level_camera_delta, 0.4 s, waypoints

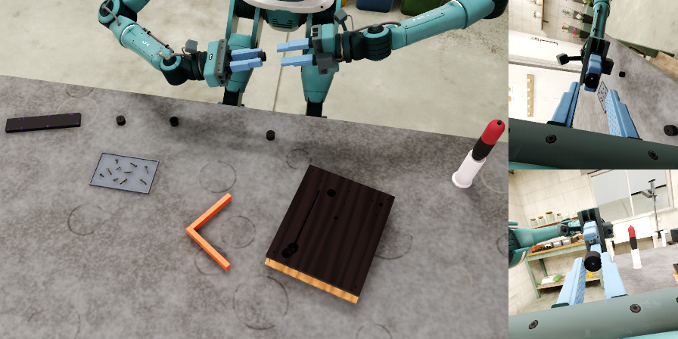R 11 874 871, 96 -26 -7, -8 1 -100, 21. L 73 859 866, -97 25 8, 25 97 -1, 35. Base. Camera 1830, 0 84 54, 100 0 0

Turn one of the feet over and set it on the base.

R501501500500500500488 L494501501
